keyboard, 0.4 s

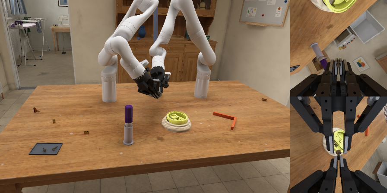R 68 389 953, 60 77 20, 79 -54 -30, 4. L 86 388 1001, -1 47 -88, 79 -54 -29, 19. Camera 578, 2 39 92, 100 -4 0

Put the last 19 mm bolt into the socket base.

R> x4 L> x19
